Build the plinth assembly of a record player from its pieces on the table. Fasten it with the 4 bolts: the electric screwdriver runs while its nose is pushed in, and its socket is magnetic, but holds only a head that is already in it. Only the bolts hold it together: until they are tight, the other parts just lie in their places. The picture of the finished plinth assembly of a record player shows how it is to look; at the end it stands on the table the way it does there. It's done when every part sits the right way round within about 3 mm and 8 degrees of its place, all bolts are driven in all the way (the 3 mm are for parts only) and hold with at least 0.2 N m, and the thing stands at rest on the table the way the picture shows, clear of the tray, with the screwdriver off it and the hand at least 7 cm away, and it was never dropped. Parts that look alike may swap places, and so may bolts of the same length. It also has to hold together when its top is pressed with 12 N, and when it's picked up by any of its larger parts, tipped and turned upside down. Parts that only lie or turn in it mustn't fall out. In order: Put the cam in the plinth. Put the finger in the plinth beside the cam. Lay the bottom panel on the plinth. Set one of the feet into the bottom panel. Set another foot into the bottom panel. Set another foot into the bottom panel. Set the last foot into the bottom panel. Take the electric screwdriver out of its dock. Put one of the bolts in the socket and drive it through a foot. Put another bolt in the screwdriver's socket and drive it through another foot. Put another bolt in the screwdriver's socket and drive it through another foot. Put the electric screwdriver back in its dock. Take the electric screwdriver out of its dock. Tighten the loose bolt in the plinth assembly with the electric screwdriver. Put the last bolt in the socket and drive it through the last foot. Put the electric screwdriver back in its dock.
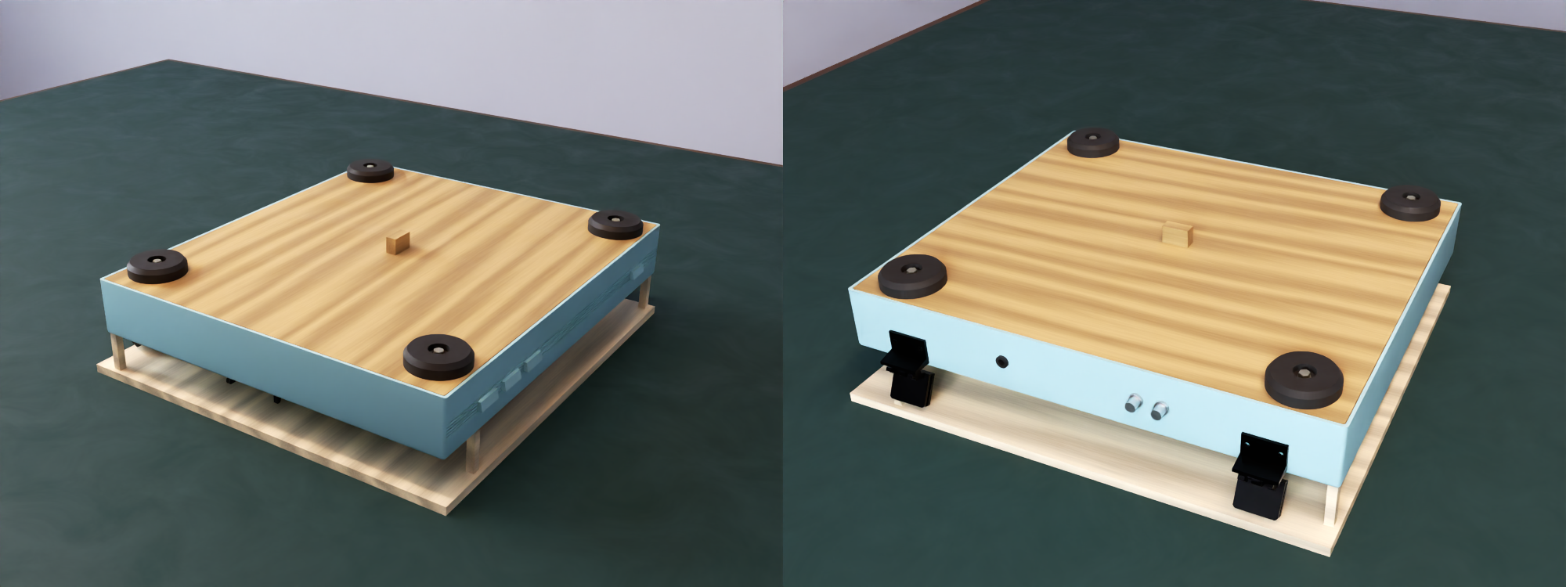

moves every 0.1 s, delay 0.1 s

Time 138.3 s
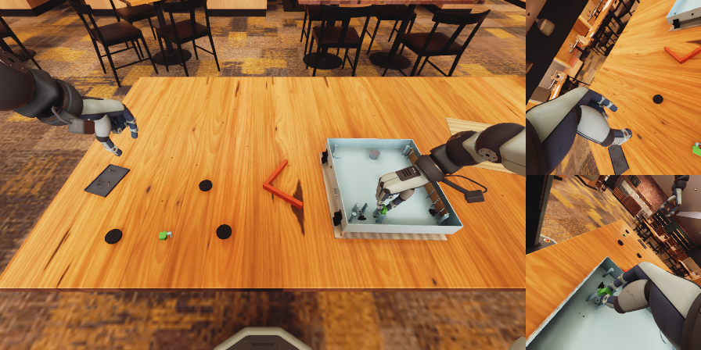C550 R577622322491599486400492502000t513530604i514548606m506538552r492536547e614545268 L436577332501600500475500403024t513486604i513435605m506463562r492466555e393533252 E500550

hold
hold
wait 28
R501499499503500499500
R501497498508500499500
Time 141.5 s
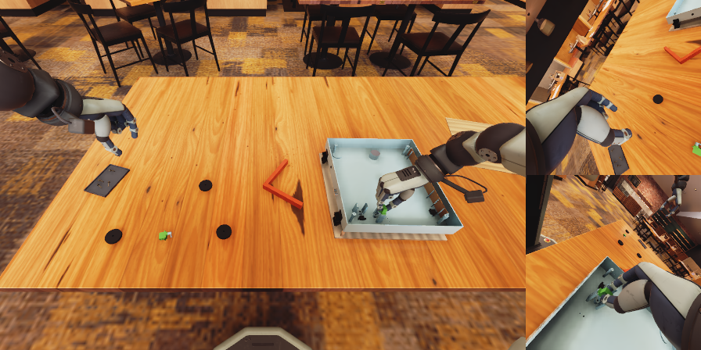C550 R577622322491599486400492502000t513530604i514548606m506538552r492536547e614545268 L436577332501600500475500403024t513486604i513435605m506463562r492466555e393533252 E500550

R501495496510500500500
R501492496510500500500
R501491497507500499500
R500491499
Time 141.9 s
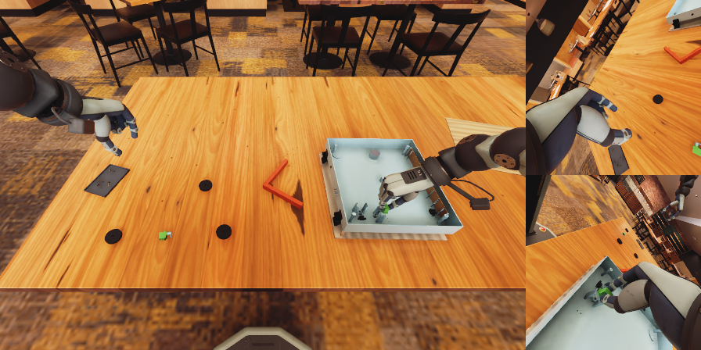C550 R578620322492600500400492501000t513530604i514548606m506538552r492536547e617545262 L436577332501600500475500403024t513486604i513435605m506463562r492466555e393533252 E500550

R499493500
hold
Rt500508498
hold
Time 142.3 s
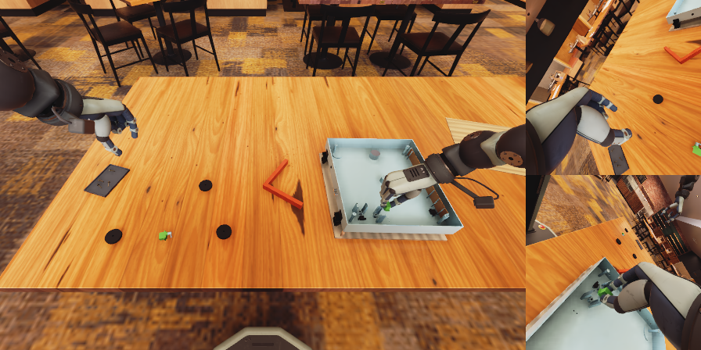C550 R578618322493600501400493501000t513530604i514548606m506538552r492536547e618544260 L436577332501600500475500403024t513486604i513435605m506463562r492466555e393533252 E500550

hold
hold
hold
hold
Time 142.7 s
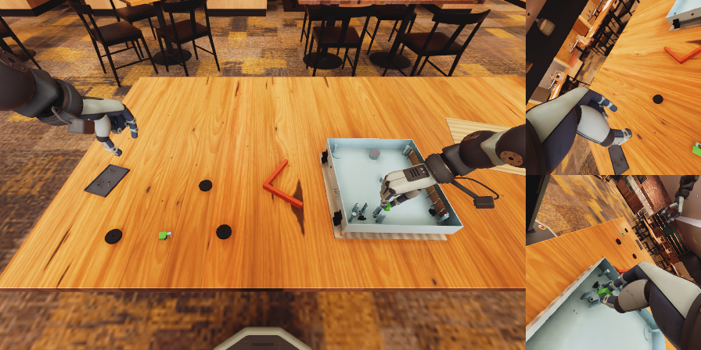C550 R578618322493600501400493501000t512530604i514548606m506538552r492536547e617544260 L436577332501600500475500403024t513486604i513435605m506463562r492466555e393533252 E500550

hold
Rt501509497
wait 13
Rt502508497
hold
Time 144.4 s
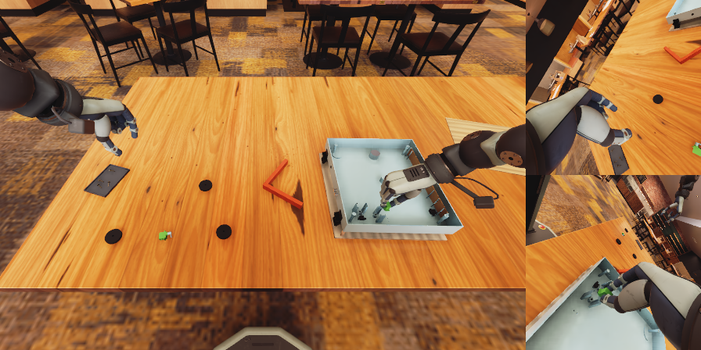C550 R578618322493600501400493501000t512531604i514548606m506538552r492536547e617544260 L436577332501600500475500403024t513486604i513435605m506463562r492466555e393533252 E500550

hold
hold
hold
hold
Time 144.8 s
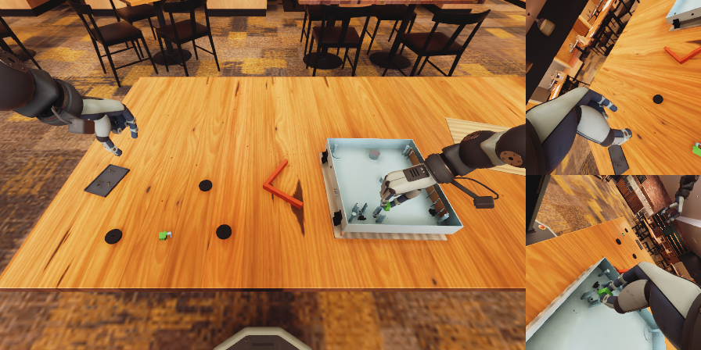C550 R578618322493600501400493501000t513530604i514548606m506538552r492536547e617544260 L436577332501600500475500403024t513486604i513435605m506463562r492466555e393533252 E500550

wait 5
Rt501508498
R500500499499501501500
R500501500497503502500
R500503500494504502500
R499504500493502501500
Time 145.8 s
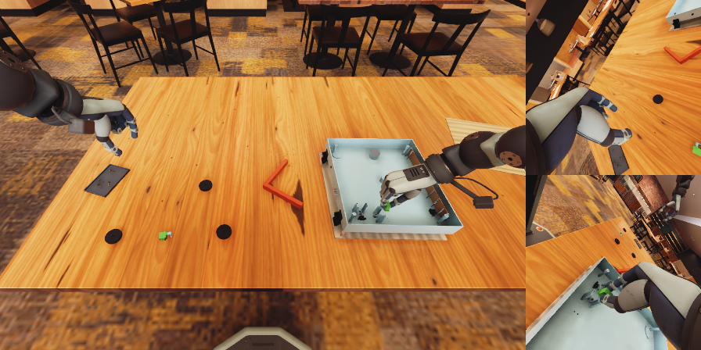C550 R578618322491600498400491504000t513530604i514548606m506538552r492536547e618544260 L436577332501600500475500403024t513486604i513435605m506463562r492466555e393533252 E500550

R499504501493501500500
R499505501493500500500
R499504500494500500500
R499503499
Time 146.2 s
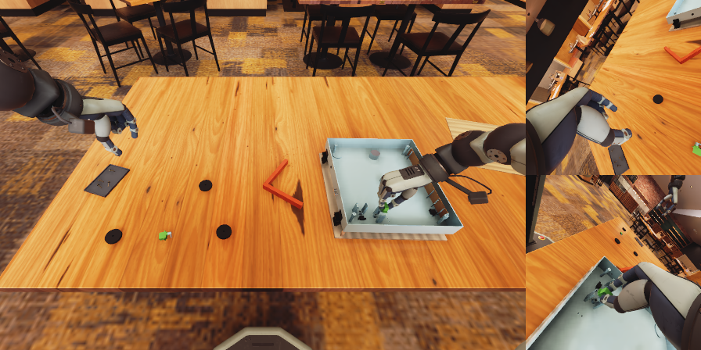C550 R578620322491599488401491506000t513530604i514548606m506538552r492536547e616545265 L436577332501600500475500403024t513486604i513435605m506463562r492466555e393533252 E500550

R500502499499500500500
R500502498
R500501499
R500501500
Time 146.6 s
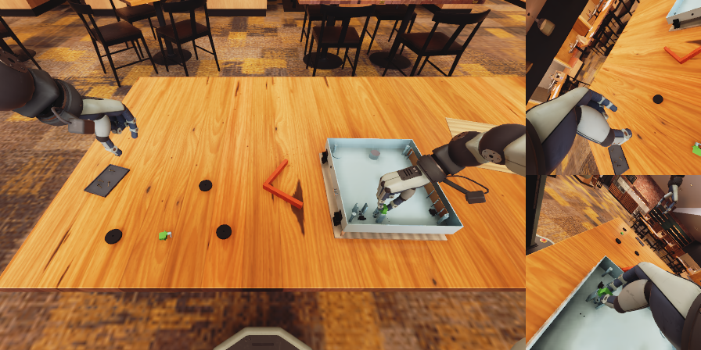C550 R578622322490598486401491507000t513530604i514548606m506538552r492536547e615545267 L436577332501600500475500403024t513486604i513435605m506463562r492466555e393533252 E500550

R501502500
hold
R500502499
R500502499502500500500
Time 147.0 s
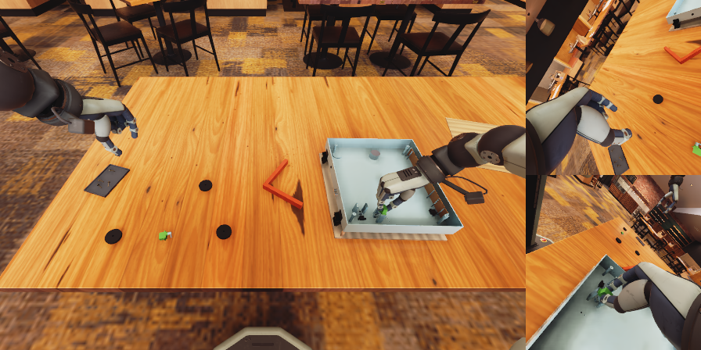C550 R578622322490598486401491507000t513530604i514548606m506538552r492536547e615546267 L436577332501600500475500403024t513486604i513435605m506463562r492466555e393533252 E500550

R500502498503500500500
R500500498503500500500
hold
hold
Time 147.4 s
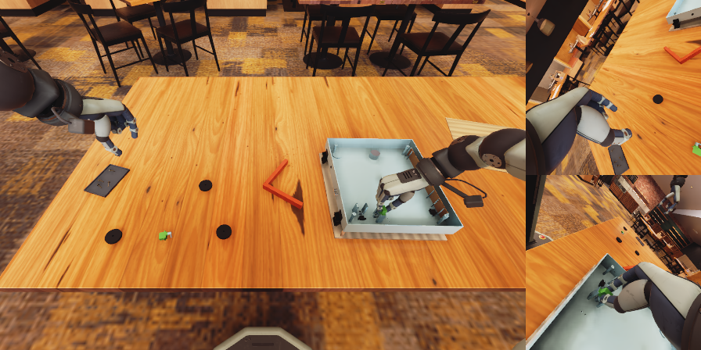C550 R578623322490599489401491506000t513530604i514548606m506538552r492536547e615546266 L436577332501600500475500403024t513486604i513435605m506463562r492466555e393533252 E500550

hold
R500500499
R500501498504500500500
R500503497508500500500
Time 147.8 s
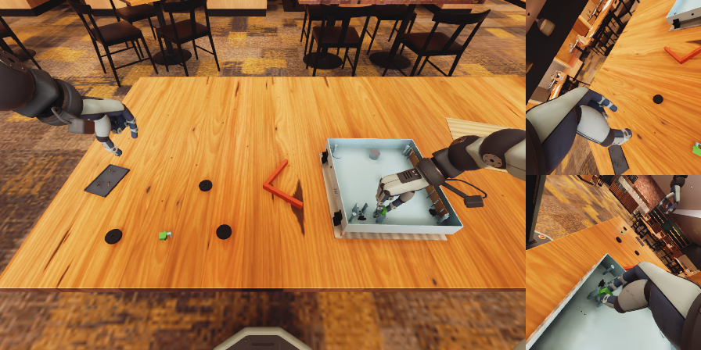C550 R578623322490599489401491506000t513530604i514548606m506538552r492536547e616546266 L436577332501600500475500403024t513486604i513435605m506463562r492466555e393533252 E500550

R500503496509500500500
R500503497507500500500
R500503498504500500500
R500503499
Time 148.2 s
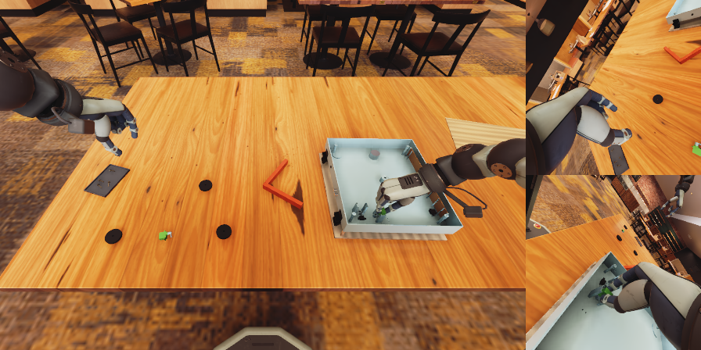C550 R578625322490600501401490505000t513530604i514548606m506538552r492536547e619547261 L436577332501600500475500403024t513486604i513435605m506463562r492466555e393533252 E500550

hold
Rt501506498i501493498
Rt500502499i500498499
Rt500499500i500501500
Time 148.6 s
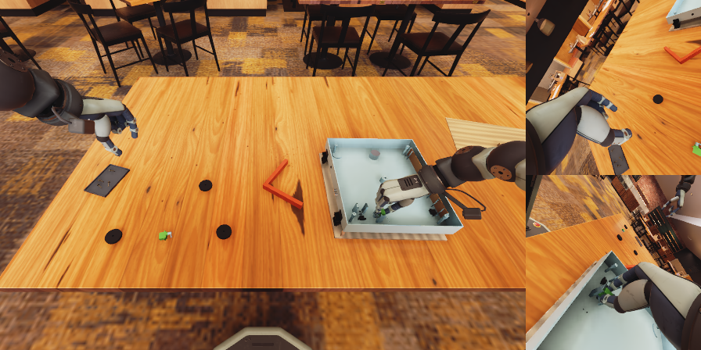C550 R578626322490600501401490505000t513530604i514548606m506538552r492536547e619548261 L436577332501600500475500403024t513486604i513435605m506463562r492466555e393533252 E500550

hold
Rt500499500i500501500
Rt500499500i500501500
Rt500497500i499503500
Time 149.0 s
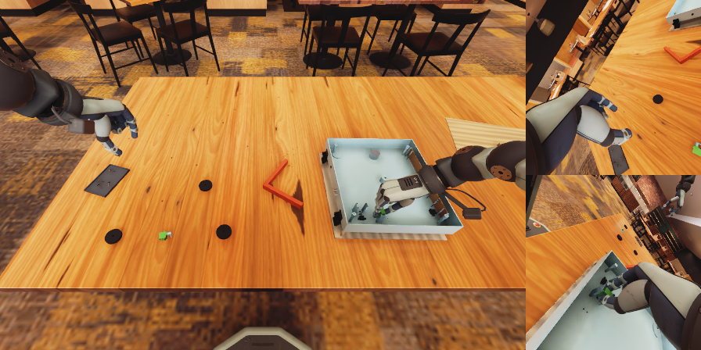C550 R578626322490600501401490505003t513529604i513550606m506538552r492536547e619548261 L436577332501600500475500403024t513486604i513435605m506463562r492466555e393533252 E500550

Rt500494500i499507499m500499502r500499502
Rt500495500i499505499m500500504r500498505
Rt500497500m500499507r500498506
Ri500501500m499499504r500499505
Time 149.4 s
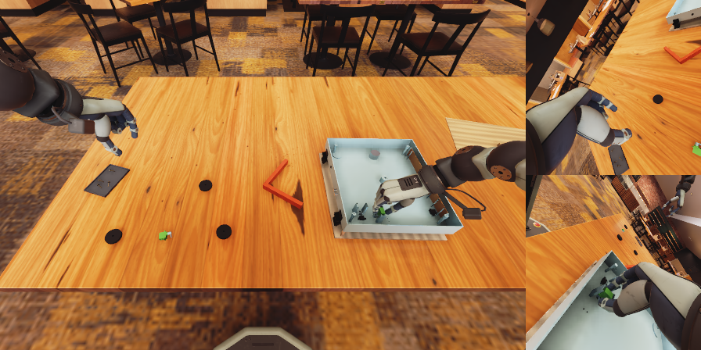C550 R578626322490600501401490505010t512524604i513555605m506537555r492535550e619548261 L436577332501600500475500403024t513486604i513435605m506463562r492466555e393533252 E500550

Rm499500502r500500504
Rm500500502
Rm500500502
Rm500500502
Rm500500502
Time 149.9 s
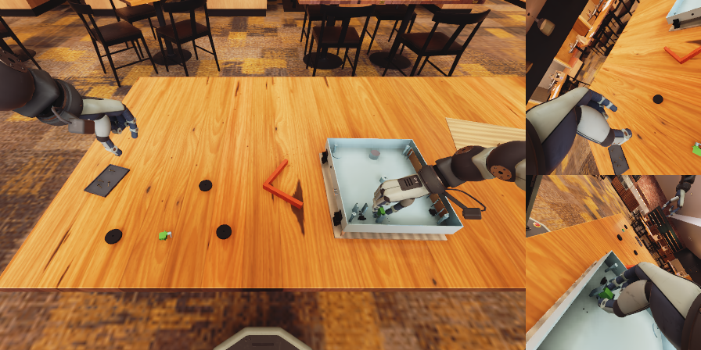C550 R578626322490600501401490505010t512523604i513556605m505537560r492534555e619548261 L436577332501600500475500403024t513486604i513435605m506463562r492466555e393533252 E500550

Rm500500502
hold
Rm500500502
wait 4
R499498499
R499492499
R500485499
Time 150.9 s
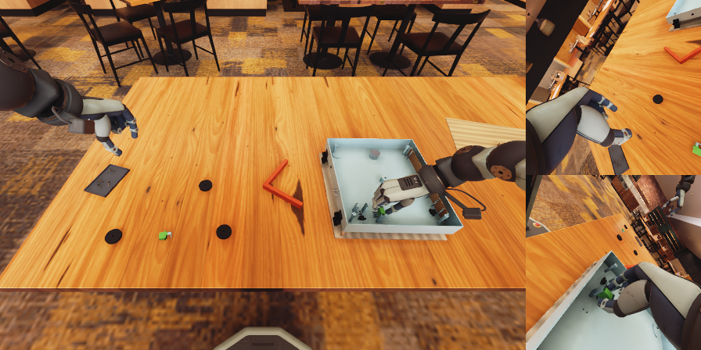C550 R578625322490600501401490505010t512523604i513556605m505536563r492534555e619548261 L436577332501600500475500403024t513486604i513435605m506463562r492466555e393533252 E500550

R499478500500503499500
R498474500500506499500
R497475502500510499500
R497479503499514499500
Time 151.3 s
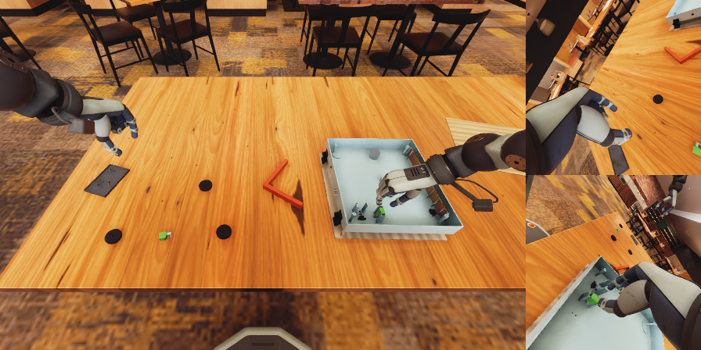C550 R577616322491600501401491511010t512523604i513556605m505536563r492534555e619545258 L436577332501600500475500403024t513486604i513435605m506463562r492466555e393533252 E500550

R497480504499517499500e506504488
R496480504499518499500
R496480504499518499500
R495479504499518499500
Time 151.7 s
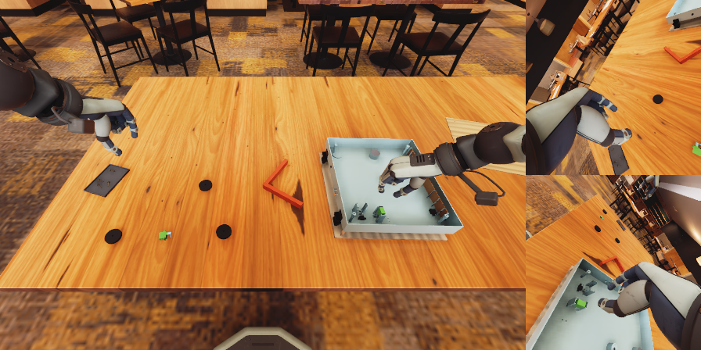C550 R576608325493600502407493535010t512523604i513556605m505536563r492534555e621545252 L436577332501600500475500403024t513486604i513435605m506463562r492466555e393533252 E500550

R495480503499518499500e503501493
R495480503499518499500
R496480504499518499500e502502498
R497480504499518499500
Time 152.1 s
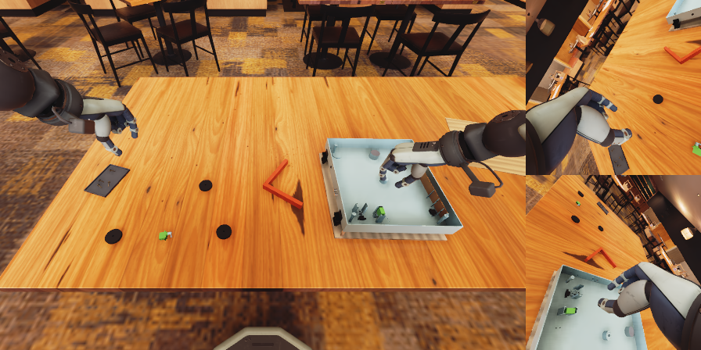C550 R574599327495600502419495559010t512523604i513556605m505536563r492534555e622545249 L436577332501600500475500403024t513486604i513435605m506463562r492466555e393533252 E500550

R497480504499518499500e499499501
R497479504499518499500
R497480504499518499500e496494505
R497479504500517499500e495493507
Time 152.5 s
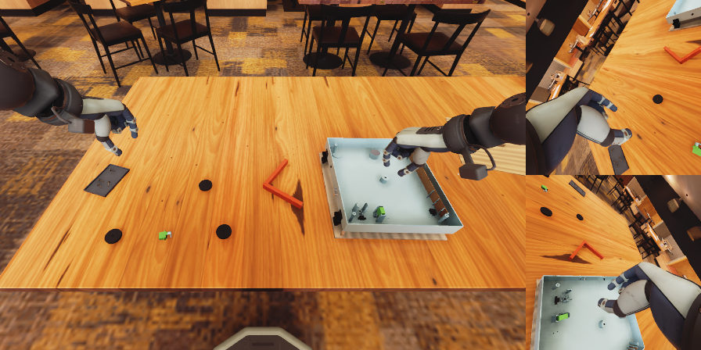C550 R573591329497600501438497578010t512523604i513556605m505536563r492534555e622545249 L436577332501600500475500403024t513486604i513435605m506463562r492466555e393533252 E500550

R496480504499517499500e493491509
R496480504499518499500
R496482504499517499500e489485508
R496483503499515499500
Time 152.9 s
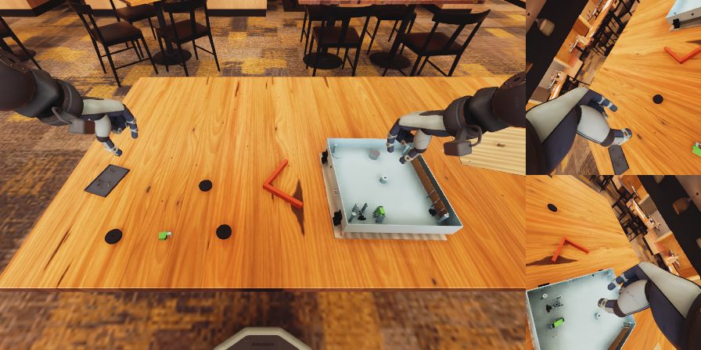C550 R572583331498600500460499592010t512523604i513556605m505536563r492534555e619541251 L436577332501600500475500403024t513486604i513435605m506463562r492466555e393533252 E500550

R497487502499511499500
R498491501500507499500
hold
R500499500500501500500
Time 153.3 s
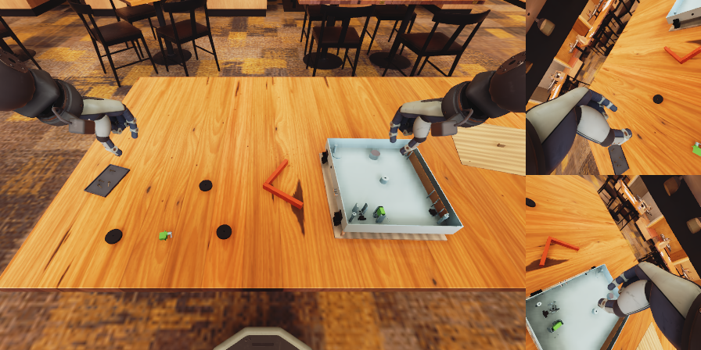C550 R571578332500600499474500596010t512523604i513556605m505536563r492534555e615535253 L436577332501600500475500403024t513486604i513435605m506463562r492466555e393533252 E500550

hold
R500499499
hold
hold
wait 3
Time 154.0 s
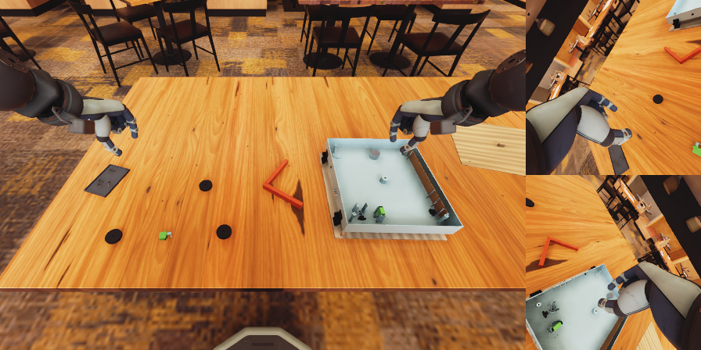C550 R571578332500600499474501597010t512523604i513556605m505536563r492534555e615535254 L436577332501600500475500403024t513486604i513435605m506463562r492466555e393533252 E500550

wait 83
R498501498t500497500i500503500
R492503497500500501500t500494500i500506500
R483506496499500503500t500494500i500506500 Le499504504
R471511495499500505500
R462515495499501507500t500498500
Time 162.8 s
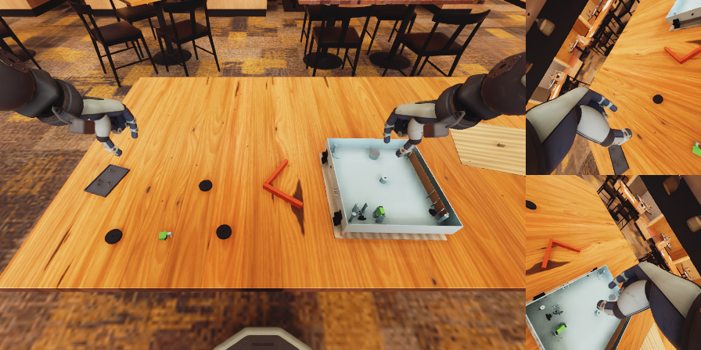C550 R567580331498600499474501597017t512519605i513560605m505536563r492534555e615535254 L436577332501600500475500403024t513486604i513435605m506463562r492466555e393533252 E500550

R457518493498501508500 L500500499
R455518492498500508500
R454518492498500508500 L500499499
R453518492498500509500
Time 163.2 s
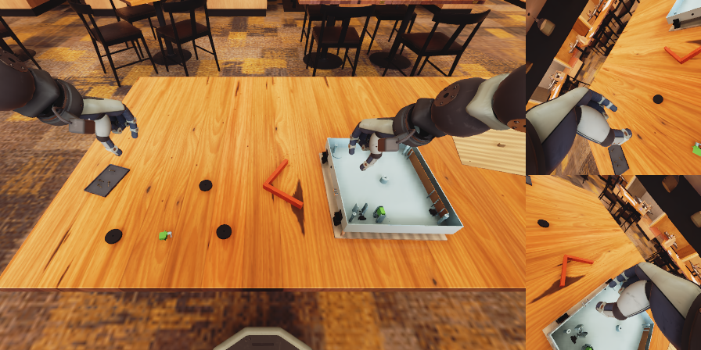C550 R550587329487599496475501597020t512517604i513562605m505536563r492534555e611534260 L436577332501600500475500403024t513486604i513435605m506463562r492466555e393534252 E500550

R453517492498500509500e485500524
R453517492498501509500
R452517492498501509500
R452518492499500509500
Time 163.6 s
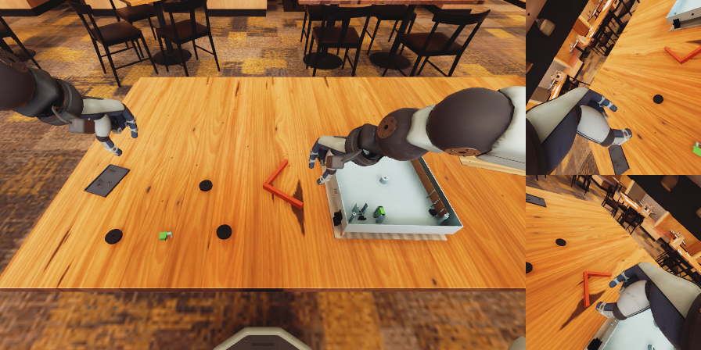C550 R529595326475597493475501597020t512517604i513562605m505536563r492534555e605533269 L436577332501600500475500403024t513486604i513435605m506463562r492466555e393534252 E500550

R454519493499500508500 L500499498
R456519492498500508500
R457519492498501509500e473510527
R457519492498501509500
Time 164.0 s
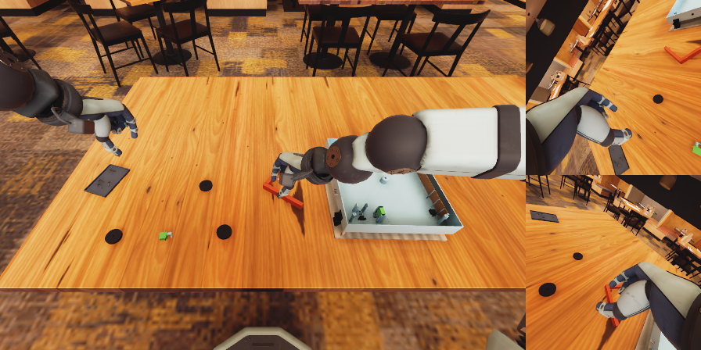C550 R509603323464593490476501597020t512517604i513562605m505536563r492534555e593533280 L436577332501600500475500403024t513486604i513435605m506463562r492466555e393534252 E500550

R456519493498500509500
R454519494499500509500 L501499498
R453518493499501508500 L501500498
R453517492498501508500
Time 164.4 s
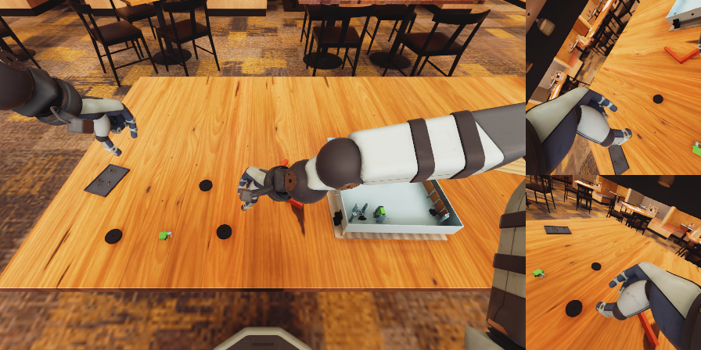C550 R490611320453587488476500597020t512517604i513562605m505536563r492534555e579537291 L436577331501600500475500403024t513486604i513435605m506463562r492466555e393534252 E500550

R454517492498500509500e465524520
R455518493498500509500
R456518492499501509500
R455518491499501508500
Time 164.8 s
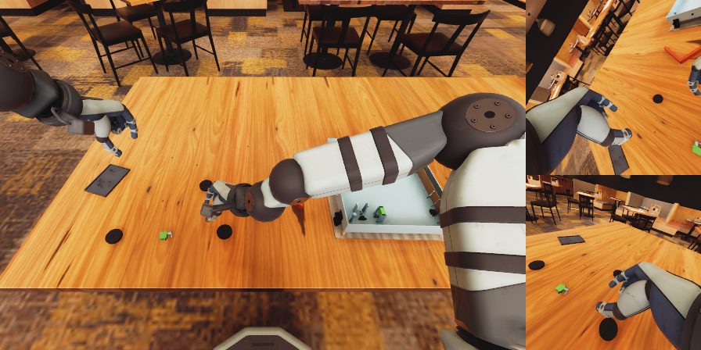C550 R469618317442580485477501597020t512517604i513562605m505536563r492534555e564546299 L436577331501600500475500403024t513486604i513435605m506463562r492466555e393534252 E500550

R456518491498501508500
R460519493498500508500
R470521494499500506500
R481522496500500504500
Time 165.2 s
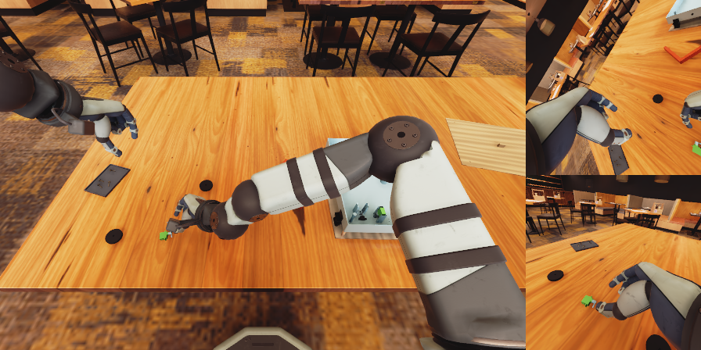C550 R450626314434573484478501597020t512517604i513562605m505536563r492534555e549557303 L436577331501600500475500403024t513486604i513435605m506463562r492466555e393534252 E500550

R491519498
R498515499e497516502
R501508499 Le499503503
hold
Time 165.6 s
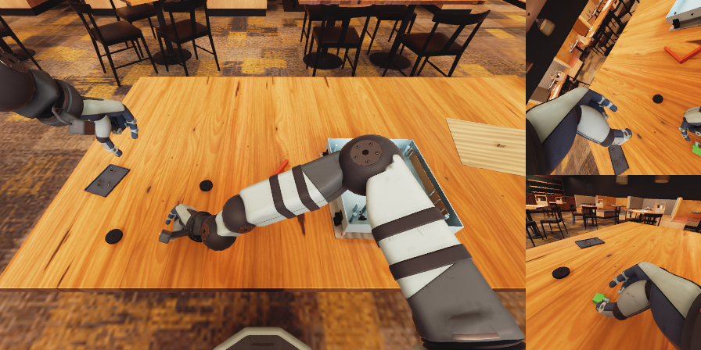C550 R444635313431571484477500597020t512517604i513562605m505536563r492534555e543565303 L436578331501600500475500403024t513486604i513435605m506463562r492466555e393534252 E500550

hold
L501499499
hold
hold
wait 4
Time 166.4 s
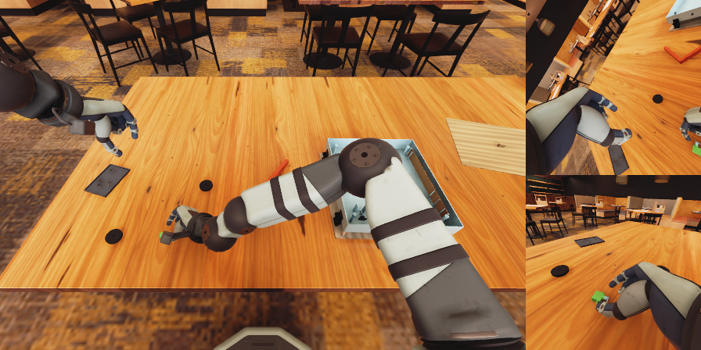C550 R445635313431571484477500597020t512517604i513562605m505536563r492534555e544566304 L436578331501600500475500403024t513486604i513435605m506463562r492466555e393534253 E500550

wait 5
R500500499
R497502498
R494505498
R492508498
R492509498500501500500
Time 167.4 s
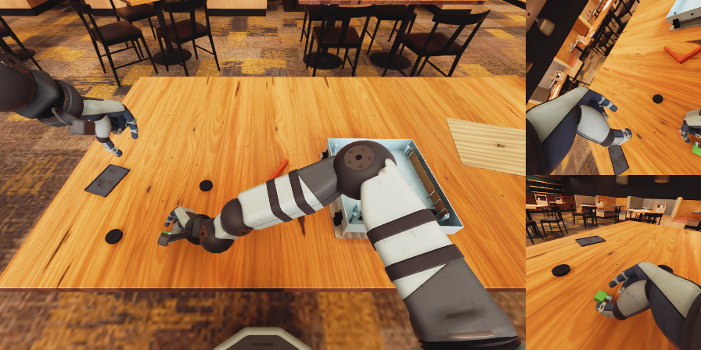C550 R443637313431571484477500597020t512517604i513562605m505536563r492534555e542567303 L436578331501600500475500403024t513486604i513435605m506463562r492466555e393534253 E500550

R492508498
R494506498
R497504498
hold
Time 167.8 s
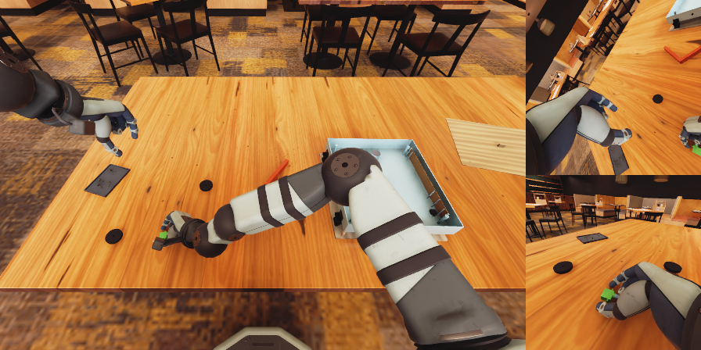C550 R439641312431571484478501598020t512517605i513562605m505536563r492534555e538570303 L436578331501600500475500403024t513486604i513435605m506463562r492466555e393534253 E500550

hold
Rt500502500i500499500
Rt500506500i500496500
hold
Ri500495500
Rt499505500i500495500
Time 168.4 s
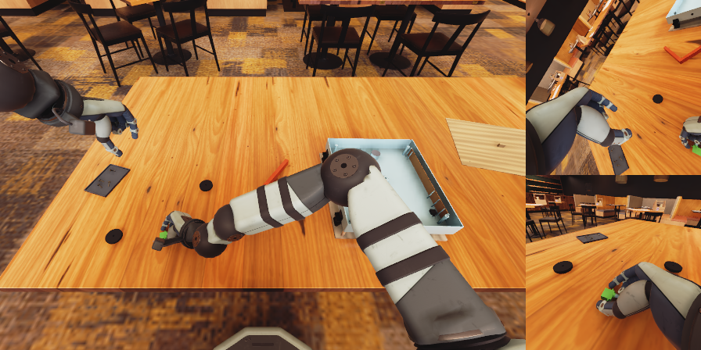C550 R439641313431571484478500598015t513520605i513560605m505536563r492534555e538570303 L436578331501600500475500403024t513486604i513435605m506463562r492466555e393534253 E500550

Rt499504500i500495500
Rt499504500i500495500
Rt499505500i500495500
Rt499505500i500494500
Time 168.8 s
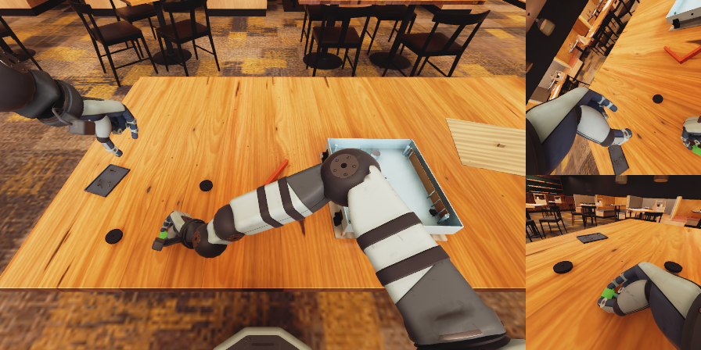C550 R439641313431571484478500598009t513524605i513555606m505536563r492534555e538570303 L436578331501600500475500403024t513486604i513435605m506463562r492466555e393534253 E500550

Rt499506500i500494500
Rt499504498i500495498m500500499
Rt500509497i501491497m500500498r500500498
Rt500510496i501491496m500500497
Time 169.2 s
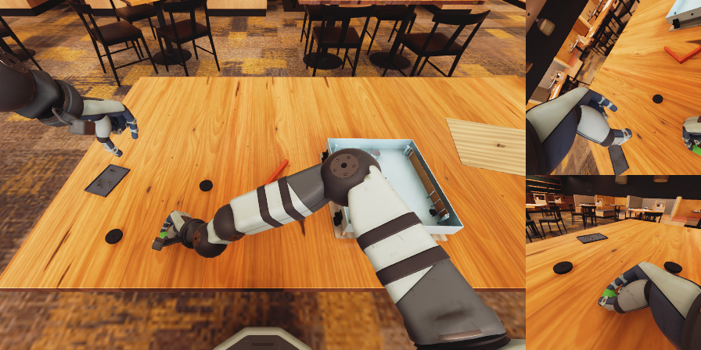C550 R439641313431571484478500598006t513526605i513553606m505537562r492534555e538570303 L436578331501600500475500403024t513486604i513435605m506463562r492466555e393534253 E500550

Rt500511497i501491497r500500497
Rm500500497
Rr500500498
Rm500500497r500500498
Rr500500498
Rm500500497r500500498
